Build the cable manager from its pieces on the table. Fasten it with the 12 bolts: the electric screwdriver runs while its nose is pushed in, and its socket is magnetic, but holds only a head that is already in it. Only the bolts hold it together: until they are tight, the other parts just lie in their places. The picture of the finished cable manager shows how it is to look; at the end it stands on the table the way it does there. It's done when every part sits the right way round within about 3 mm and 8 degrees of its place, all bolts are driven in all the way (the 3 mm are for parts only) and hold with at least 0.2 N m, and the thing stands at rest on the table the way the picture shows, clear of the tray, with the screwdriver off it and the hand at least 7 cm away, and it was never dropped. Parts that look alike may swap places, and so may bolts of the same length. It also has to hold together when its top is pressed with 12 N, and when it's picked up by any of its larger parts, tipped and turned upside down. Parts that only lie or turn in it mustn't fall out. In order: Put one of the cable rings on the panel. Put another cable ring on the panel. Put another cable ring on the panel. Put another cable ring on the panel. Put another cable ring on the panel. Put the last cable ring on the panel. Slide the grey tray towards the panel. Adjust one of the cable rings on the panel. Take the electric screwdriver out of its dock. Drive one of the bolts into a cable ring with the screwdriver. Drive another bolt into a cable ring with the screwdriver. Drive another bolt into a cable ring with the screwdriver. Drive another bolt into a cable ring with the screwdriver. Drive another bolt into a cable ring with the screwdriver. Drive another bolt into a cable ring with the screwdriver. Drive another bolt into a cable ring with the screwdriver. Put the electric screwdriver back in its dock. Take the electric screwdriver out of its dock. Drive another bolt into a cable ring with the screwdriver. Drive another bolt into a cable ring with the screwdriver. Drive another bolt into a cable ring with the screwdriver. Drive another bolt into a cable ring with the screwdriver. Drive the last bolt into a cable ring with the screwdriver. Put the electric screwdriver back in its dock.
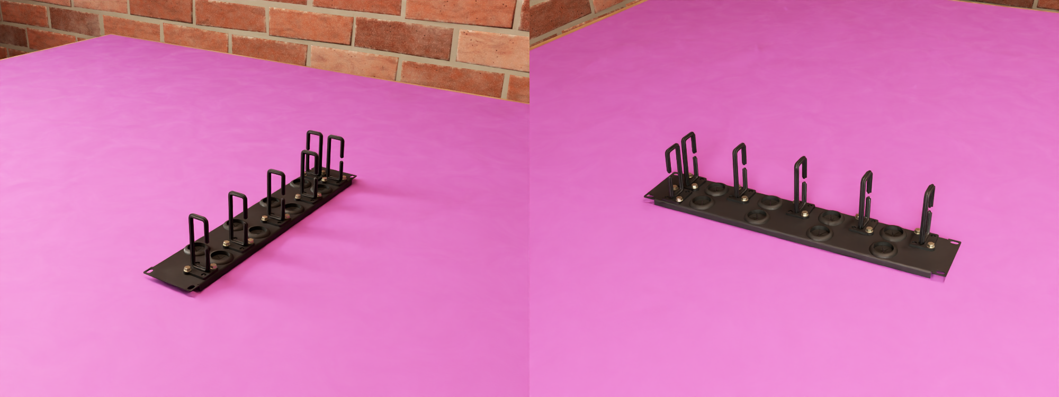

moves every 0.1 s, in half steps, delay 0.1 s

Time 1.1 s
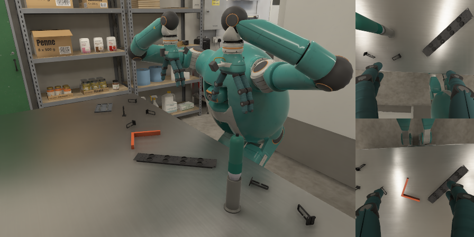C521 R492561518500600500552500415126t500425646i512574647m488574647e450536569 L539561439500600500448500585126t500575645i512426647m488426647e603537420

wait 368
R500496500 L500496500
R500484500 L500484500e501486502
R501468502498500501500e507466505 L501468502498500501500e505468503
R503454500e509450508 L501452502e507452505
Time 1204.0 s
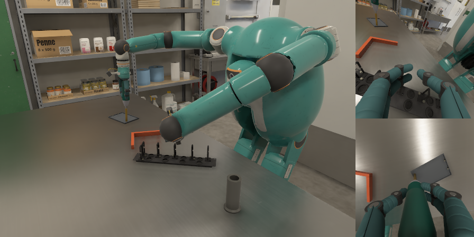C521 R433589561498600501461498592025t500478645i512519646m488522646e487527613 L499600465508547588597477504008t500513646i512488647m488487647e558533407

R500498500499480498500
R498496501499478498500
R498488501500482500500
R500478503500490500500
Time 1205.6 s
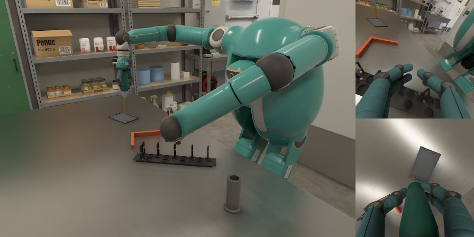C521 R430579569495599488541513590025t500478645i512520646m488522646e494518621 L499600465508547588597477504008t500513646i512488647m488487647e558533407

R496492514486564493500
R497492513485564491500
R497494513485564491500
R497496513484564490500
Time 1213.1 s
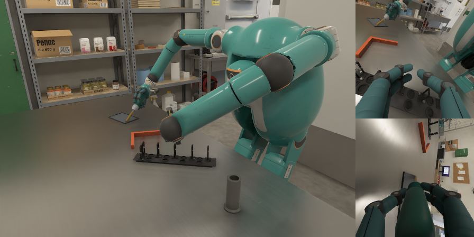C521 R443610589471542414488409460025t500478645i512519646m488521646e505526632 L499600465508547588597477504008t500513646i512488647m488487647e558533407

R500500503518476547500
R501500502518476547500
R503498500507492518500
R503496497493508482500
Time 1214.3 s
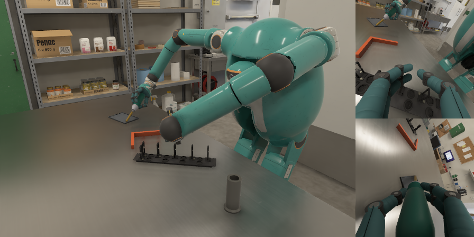C521 R443609589470541414443420481025t500478645i512519646m488521646e504525631 L499600465508547588597477504008t500513646i512488647m488487647e558533406

R500500503515480540500
R501500504523472559500
R500500503525468568500m500477491
R502500499526466569500
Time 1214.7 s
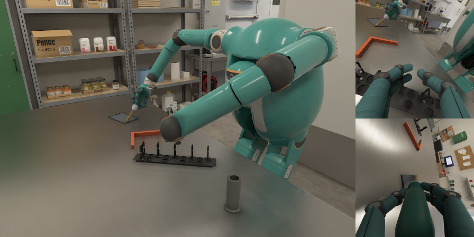C521 R442610589471542414465412469025t500478645i512519646m488521646e504526631 L499600465508547588597477504008t500513646i512488647m488487647e558533406

R502500499526464569500
R500500500525466568500
R500500503520472556500
R498496504515480540500
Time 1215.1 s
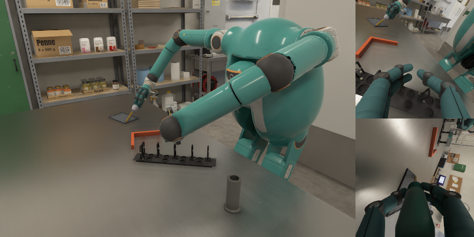C521 R442610589471543414521416451025t500478645i512519646m488521646e505526632 L499600465508547588597477504008t500513646i512488647m488487647e558533406

R498488507505496509500
R496478508492512478500
R499470511483524454500
R499468511479528443500
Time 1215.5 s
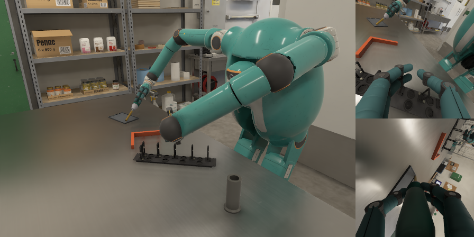C521 R442608591471543415530420449025t500478645i512519646m488521646e505524632 L499600465508547588597477504008t500513646i512488647m488487647e558533406

R499470511480526447500
R499476508484520459500
R501486504491512476500
hold
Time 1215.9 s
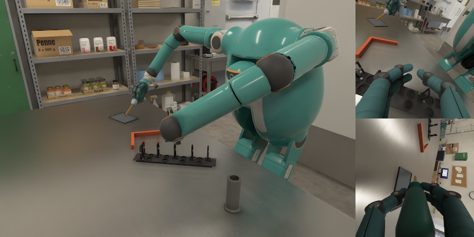C521 R442602593471542414489409459025t500478645i512519646m488521646e505520632 L499600465508547588597477504008t500513646i512488647m488487647e558533406

hold
hold
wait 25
R503502500
R504514499502498499500
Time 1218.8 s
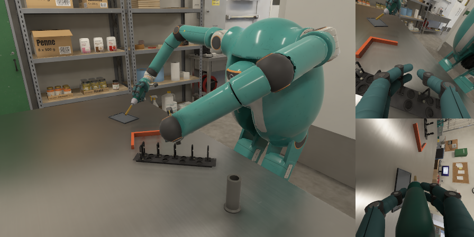C521 R442602593470542414485409461025t500478645i512519646m488521646e506520632 L499600465508547588597477504008t500513646i512488647m488487647e558533406

R506524495
R506530495
R503526495
R501522494
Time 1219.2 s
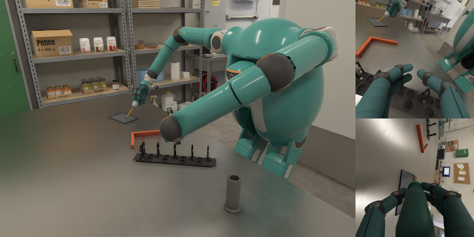C521 R443607592472543414485410460025t500478645i512519646m488521646e505524632 L499600465508547588597477504008t500513646i512488647m488487647e558533406

R496512493
R497506490
R498502488t500528487
R503500487
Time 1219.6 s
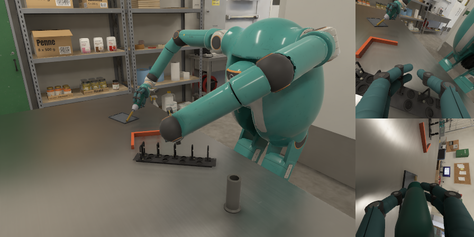C521 R442610591471543414485410460025t500478645i512519646m488521646e505526632 L499600465508547588597477504008t500513646i512488647m488487647e558533406

R504500492
R502500496502500499500
R499500496
R496500495
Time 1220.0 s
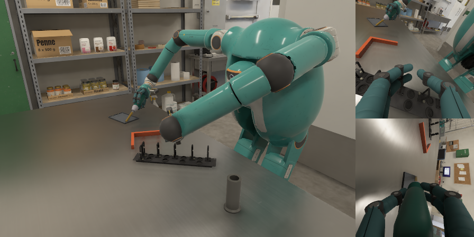C521 R443610589471543414485410460025t500478645i512519646m488521646e505526632 L499600465508547588597477504008t500513646i512488647m488487647e558533406

R496502495
hold
hold
hold
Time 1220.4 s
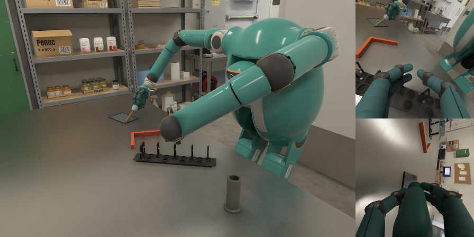C521 R442610589472543414485410460025t500477645i512519646m488521646e505526632 L499600465508547588597477504008t500513646i512488647m488487647e558533406

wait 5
Rm500478492
hold
hold
hold
hold
R499500496501498502500
R499500496504496505500
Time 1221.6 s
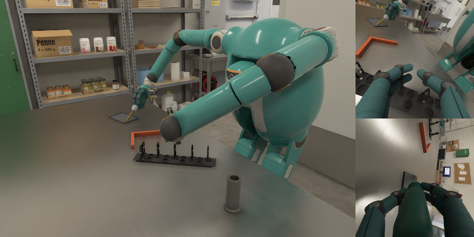C521 R442610589472543414485410460025t500477645i512519646m488521646e505526632 L499600465508547588597477504008t500513646i512488647m488487647e558533406

R500500497507492515500
R500500497514482535500
R500502497518476547500
R502502496517478546500
